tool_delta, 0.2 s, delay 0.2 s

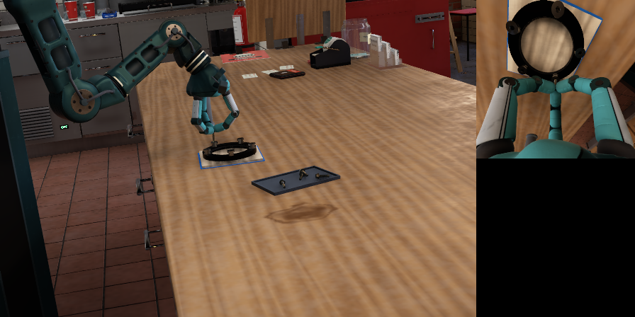R -100 384 1634, 0 100 0, -100 0 9, 4, tips 0 -10 134, 9 5 136, -9 5 136. Base. Camera 1194, -3 27 96, 99 11 0

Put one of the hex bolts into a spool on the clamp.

R500501504500500500497t500499501i498497498m502498498 B500500500
